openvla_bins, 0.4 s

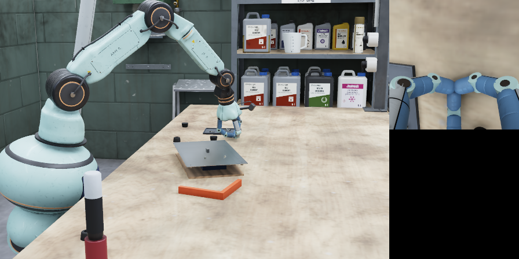R 152 28 2116, 21 87 44, -58 48 -66, 0, tips 0 -7 133, 7 4 132, -7 4 132. Base. Camera 1244, -1 -98 -21

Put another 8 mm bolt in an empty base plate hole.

128 117 125 128 128 128 0 128 128 128 128 128 128 128 128 128 128 128 128
